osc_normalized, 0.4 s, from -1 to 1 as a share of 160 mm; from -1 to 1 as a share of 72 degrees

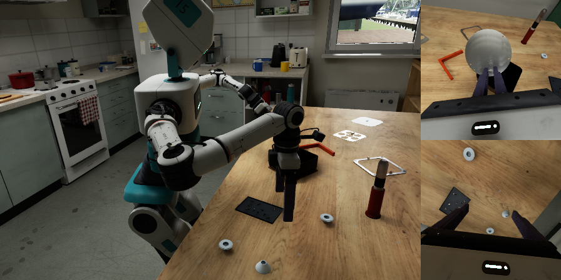R 420 -392 162, 1 0 -100, 0 -100 0, 128. L 519 158 161, 68 -37 -63, -27 -93 24, 15. Base. Camera 283 -1089 650, -8 92 -39, 100 7 -5

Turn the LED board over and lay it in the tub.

[0.000, 0.000, 0.000, 0.000, 0.000, 0.000, -1.00, 0.012, -0.077, -0.098, 0.211, 0.130, -0.144, 1.00, 0.000, 0.000, 0.000]
